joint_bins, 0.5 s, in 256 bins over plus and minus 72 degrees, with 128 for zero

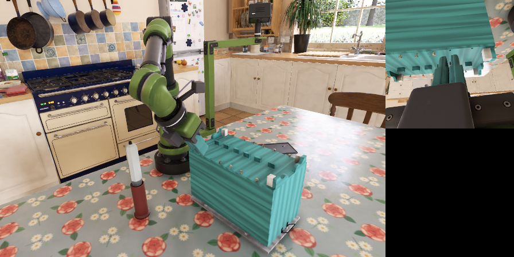R joints 36 14 0 100 -10 111 2, 308 -103 231, -6 58 -81, -98 -17 -5, 6. Camera 718 -415 500, -75 53 -39, 59 80 -5

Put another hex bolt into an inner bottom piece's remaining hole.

133 132 134 133 133 122 136 1
